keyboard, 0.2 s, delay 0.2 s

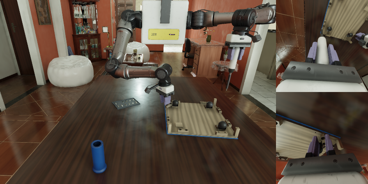R 157 410 849, 13 99 7, -50 1 86, 20. L 469 156 816, 0 100 0, -100 0 1, 30. Base. Camera 466, 0 39 92, 100 -1 0

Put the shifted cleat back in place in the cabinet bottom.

R> d2 f9 w1 L> x29
